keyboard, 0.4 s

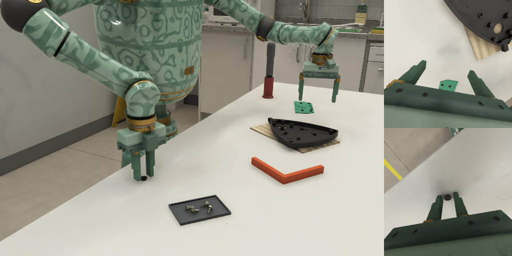R -120 438 870, -1 100 1, 76 0 64, 26. L 434 368 1309, -1 100 -1, -98 -1 20, 100. Base. Camera 455, 0 34 94, 100 0 0

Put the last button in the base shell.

R> f5 w1
